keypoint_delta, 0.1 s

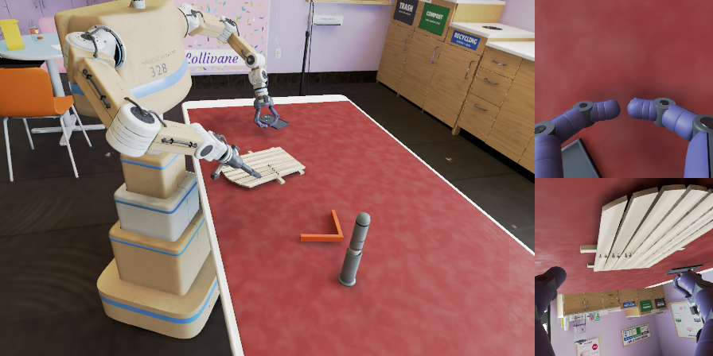R -37 652 1045, 42 65 64, -73 -18 66, 110, tips 0 -64 146, 0 63 147. L 50 722 1498, 26 87 -41, -94 14 -31, 6, tips 0 11 130, 0 -11 130. Base. Camera 758, 3 56 83, 100 -6 0

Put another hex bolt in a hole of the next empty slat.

R500500500t500500500i500500500 L515491542471518538481519536t500501500i500499501 B500500500
